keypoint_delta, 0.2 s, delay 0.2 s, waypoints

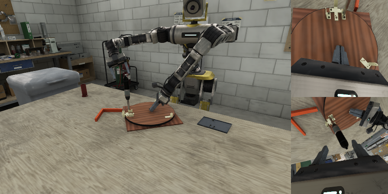R -147 247 970, 31 74 -59, 95 -28 14, 76. L 21 447 920, -62 78 3, 6 0 100, 2. Base. Camera 481, -1 37 93, 100 4 0

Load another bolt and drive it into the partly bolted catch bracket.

R507548526499442444500462466 L500499499499500497500500506 B500500500
